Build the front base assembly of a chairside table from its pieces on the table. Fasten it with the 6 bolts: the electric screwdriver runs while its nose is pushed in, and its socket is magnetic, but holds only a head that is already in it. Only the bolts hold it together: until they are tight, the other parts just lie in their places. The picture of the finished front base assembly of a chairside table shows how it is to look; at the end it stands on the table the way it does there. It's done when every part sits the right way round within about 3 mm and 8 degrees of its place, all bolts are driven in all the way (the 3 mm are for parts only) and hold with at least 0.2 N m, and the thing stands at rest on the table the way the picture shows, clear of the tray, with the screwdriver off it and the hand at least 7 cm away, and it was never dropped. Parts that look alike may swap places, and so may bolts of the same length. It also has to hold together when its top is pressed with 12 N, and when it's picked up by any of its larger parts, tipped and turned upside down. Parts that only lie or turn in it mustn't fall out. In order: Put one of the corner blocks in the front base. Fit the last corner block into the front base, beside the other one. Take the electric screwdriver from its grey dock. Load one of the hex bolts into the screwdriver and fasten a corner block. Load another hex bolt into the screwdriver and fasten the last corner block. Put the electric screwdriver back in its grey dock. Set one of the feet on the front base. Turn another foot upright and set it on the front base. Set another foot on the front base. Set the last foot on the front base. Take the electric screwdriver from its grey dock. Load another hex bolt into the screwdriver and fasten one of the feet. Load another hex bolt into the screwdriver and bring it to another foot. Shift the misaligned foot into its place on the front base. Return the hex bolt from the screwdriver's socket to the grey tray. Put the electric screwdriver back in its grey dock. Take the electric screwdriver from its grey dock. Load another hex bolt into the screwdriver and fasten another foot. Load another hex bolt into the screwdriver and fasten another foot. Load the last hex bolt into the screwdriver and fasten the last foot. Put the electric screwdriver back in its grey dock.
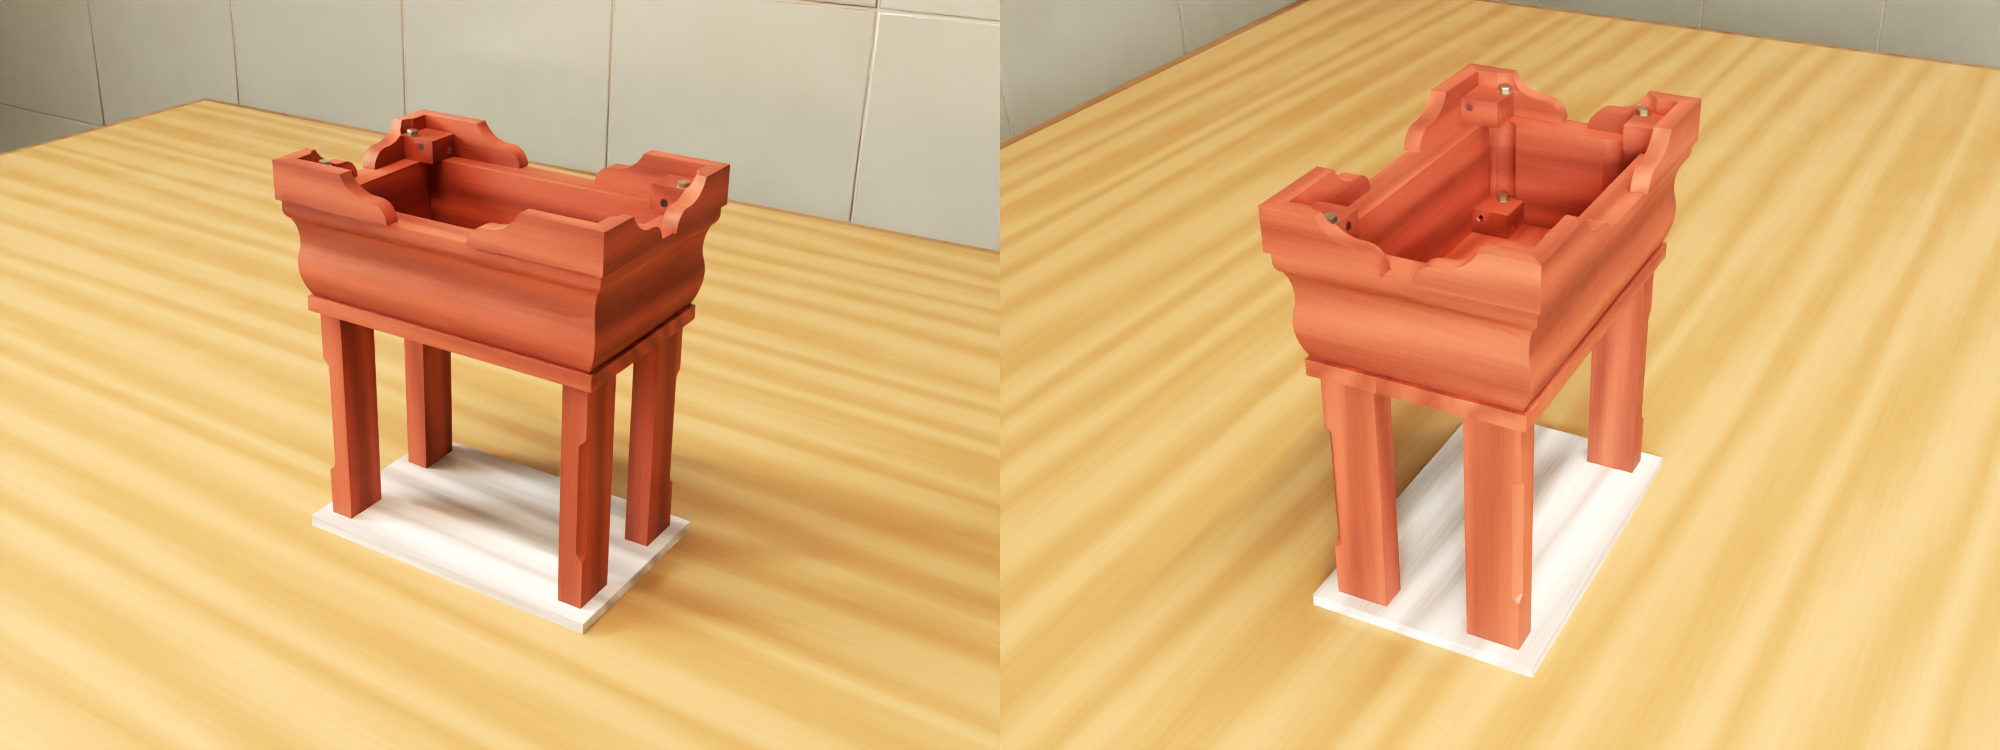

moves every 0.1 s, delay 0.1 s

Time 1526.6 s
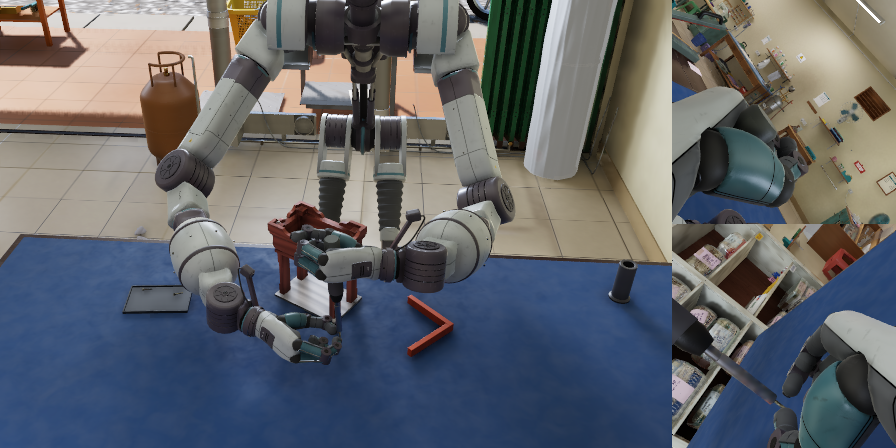C533 R499739511597515517517502402004t524541634i527576635m509554593e403716632 L478687521419496558558507581000t547420626i530448580m507450580e589721608

hold
hold
Lt499498499
hold
Lm501500499
hold
Li500500499
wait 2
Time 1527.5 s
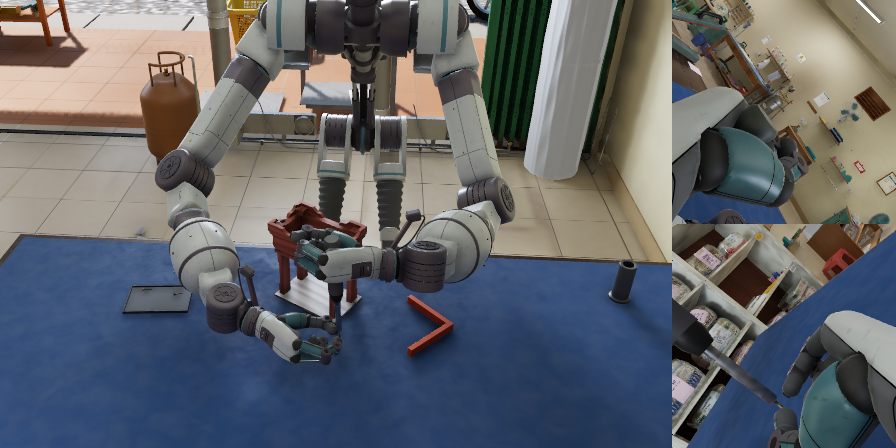C533 R499739511597515517517502402004t524541634i527576635m509554593e403716632 L478687521419496558558507581000t546420626i530448580m508450580e589721608

Lm500500499
hold
hold
Lm499500499
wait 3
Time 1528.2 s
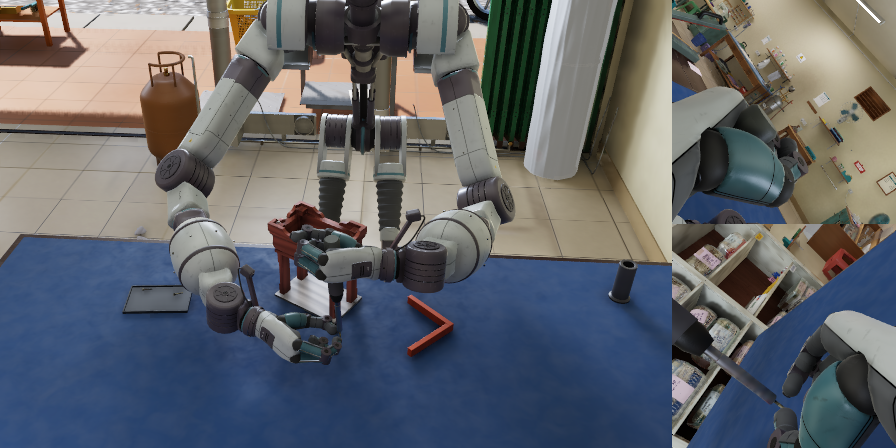C533 R499739511597515517517502402004t524541634i527576635m509554593e403716632 L478687521419496558558507581000t546420626i530448580m507450580e589721608

hold
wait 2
Li501501500m501499500
hold
hold
